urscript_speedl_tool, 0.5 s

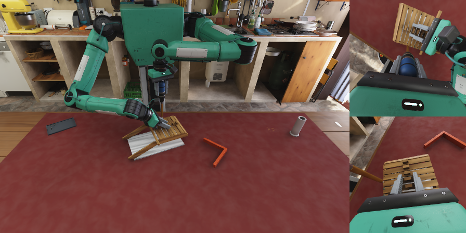R -39 602 739, 68 67 29, 39 0 -92, 30. L -62 452 809, -1 100 -1, -85 -1 -52, 36. Base. Camera 700, 0 60 80, 100 -1 0

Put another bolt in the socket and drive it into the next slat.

speedl(in_tool([0.000, 0.000, 0.000, 0.00, 0.00, 0.00]), a=5) # right
rq_move(187) # right
speedl(in_tool([0.000, 0.003, 0.009, 0.00, 0.00, 0.00]), a=5) # left
rq_move(255) # left
set_base([0.000, 0.000, 0.000])
